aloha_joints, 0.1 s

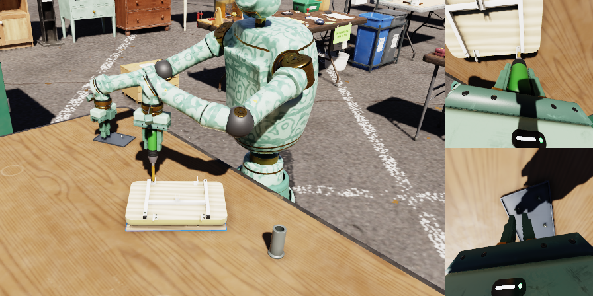R joints 61 26 -45 58 85 -111 -74, 599 -297 33, 0 0 -100, -79 -61 0, 14. L joints 79 26 -65 86 118 -131 -29, 545 139 177, 1 0 -100, 76 -65 1, 33. Torso joints 294. Base. Camera 963 1350 849, -43 -77 -47, -89 46 6
[1.382, 0.445, -1.134, 1.500, 2.055, -2.278, -0.503, 0.30, 1.073, 0.461, -0.784, 1.011, 1.480, -1.943, -1.292, 0.13, 0.294, 0.000, 0.000, 0.000]

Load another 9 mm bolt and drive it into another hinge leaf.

[1.376, 0.443, -1.131, 1.493, 2.050, -2.274, -0.512, 0.21, 1.074, 0.460, -0.784, 1.009, 1.480, -1.943, -1.293, 0.13, 0.294, 0.000, 0.000, 0.000]
